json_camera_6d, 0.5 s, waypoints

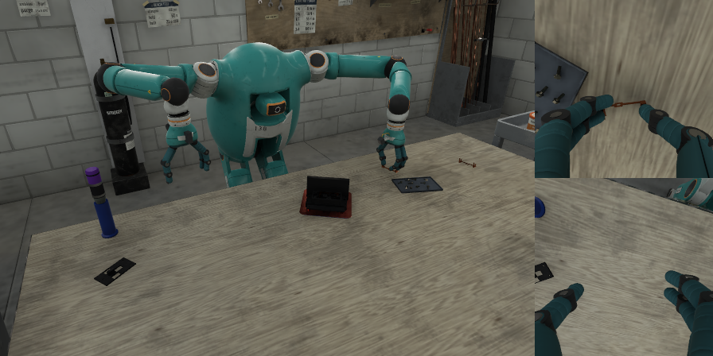R -233 -19 1069, 3 88 47, 74 -34 58, 99, tips 0 -59 145, 12 58 147, -12 58 147. L 464 -52 1399, 2 88 48, -54 -39 74, 36, tips 0 27 145, 12 -21 145, -12 -31 146. Base. Camera 664, -3 -88 -47
{"right": {"position": [-0.233, -0.019, 1.069], "rotation": [-0.673, -0.327, 0.663, 0.739, -0.337, 0.584], "gripper": 0.099, "thumb": [0.000, -0.059, 0.145], "index": [0.012, 0.058, 0.147], "middle": [-0.012, 0.058, 0.147]}, "left": {"position": [0.464, -0.052, 1.399], "rotation": [-0.842, 0.270, -0.468, -0.540, -0.395, 0.744], "gripper": 0.036, "thumb": [0.000, 0.027, 0.145], "index": [0.012, -0.021, 0.145], "middle": [-0.012, -0.031, 0.146]}, "base": [0.000, 0.000, 0.000]}

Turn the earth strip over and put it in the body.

{"right": {"position": [-0.232, -0.018, 1.069], "rotation": [-0.672, -0.327, 0.665, 0.740, -0.333, 0.584], "gripper": 0.100, "thumb": [0.000, -0.059, 0.145], "index": [0.012, 0.058, 0.146], "middle": [-0.012, 0.058, 0.146]}, "left": {"position": [0.464, -0.068, 1.390], "rotation": [-0.426, 0.341, -0.838, -0.900, -0.258, 0.352], "gripper": 0.021, "thumb": [0.000, 0.021, 0.143], "index": [0.012, -0.021, 0.145], "middle": [-0.012, -0.024, 0.145]}, "base": [0.000, 0.000, 0.000]}
